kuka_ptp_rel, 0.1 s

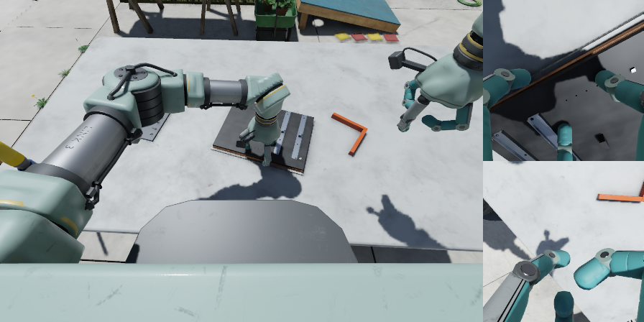R joints 134 65 -126 121 -105 103 -98, 384 -346 1029, 0 0 -100, 43 -90 0, 10, tips 0 0 147, 17 10 108, -17 10 109. L joints 78 1 -99 79 -129 93 123, 483 -67 796, 2 0 -100, 32 95 0, 79, tips 0 46 146, 41 -23 147, -43 -23 147. Torso joints 348. Base. Head 0 59. Camera 93 -3 1367, 52 0 -85, 0 -100 0

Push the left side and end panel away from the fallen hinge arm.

R: GRIP(10.5)
L: PTP_REL {A1 -0.11, A2 -0.03, A3 -0.04, A4 0.12, A5 -0.12, A6 -0.04, A7 0.20}
L: GRIP(64.0)
L: SET_middle({middle_x 1.1, middle_y -0.4, middle_z 0.3})
